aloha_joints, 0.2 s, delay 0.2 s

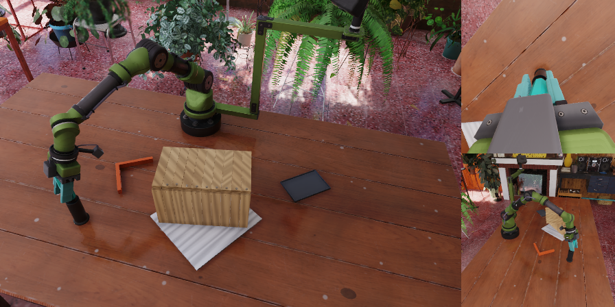R joints 13 44 -13 67 -10 59 -8, 568 -218 138, 29 -18 -94, -52 -85 0, 32. Camera 1028 377 887, -70 -17 -70, -25 97 2
[0.219, 0.766, -0.220, 1.162, -0.168, 1.030, -0.141, 0.34]

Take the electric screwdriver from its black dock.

[0.219, 0.723, -0.235, 1.065, -0.223, 1.199, -0.197, 0.00]
